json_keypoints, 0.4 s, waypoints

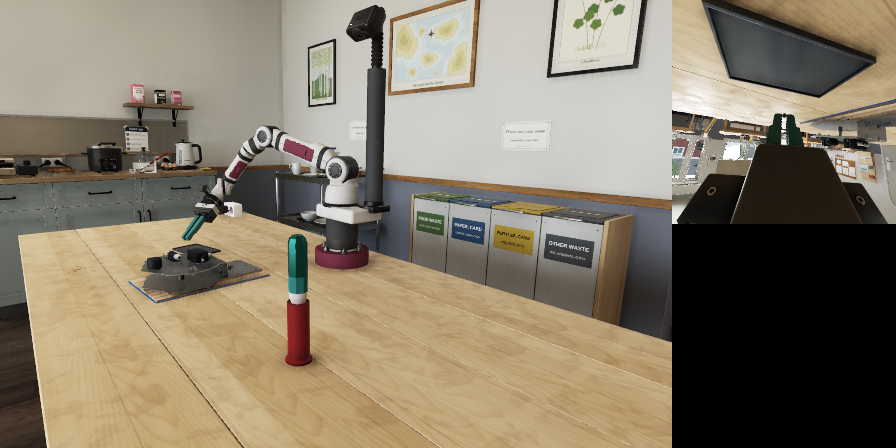R 359 -383 60, 71 34 -62, -45 89 -1, 6. Camera 809 1027 377, -60 -78 -19, -80 61 1
{"arm": {"points": [274.1, -424.2, 134.2, 364.8, -394.7, 60.4, 353.2, -371.3, 60.0]}}

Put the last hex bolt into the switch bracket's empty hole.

{"arm": {"points": [364.8, -305.8, 205.4, 416.2, -293.4, 97.0, 404.8, -273.1, 96.4]}}
